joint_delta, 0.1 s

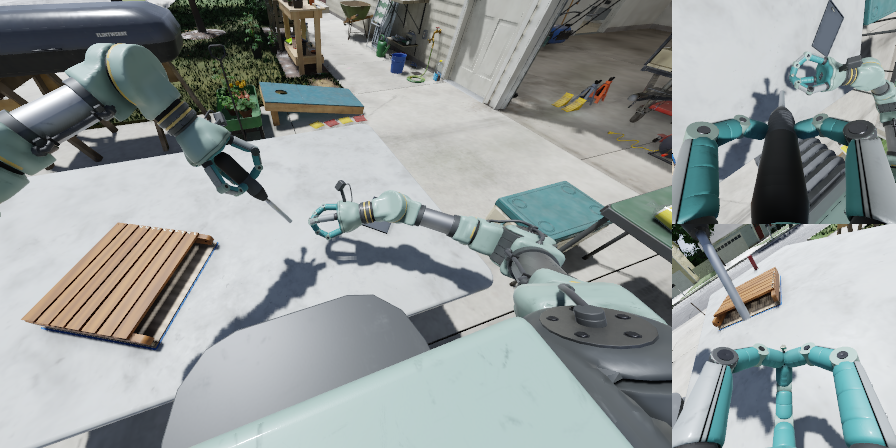R joints 39 48 -57 104 -79 34 -100, 511 -83 860, 32 89 -32, 45 -44 -78, 0, tips 0 -7 132, 7 4 132, -6 4 132. L joints 95 27 -82 81 -94 100 -55, 523 38 1030, -18 -47 -87, 22 -88 43, 28, tips 0 20 132, 19 -16 133, -17 -11 132. Torso joints 328. Base. Head -18 50. Camera 100 -25 1357, 60 -20 -77, -31 -95 0

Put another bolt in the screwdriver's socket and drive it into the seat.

R435454558499530484282501t500502498i495496496m503498498 L501501501501500500500485t501488493i476512481m519507487 B500500500
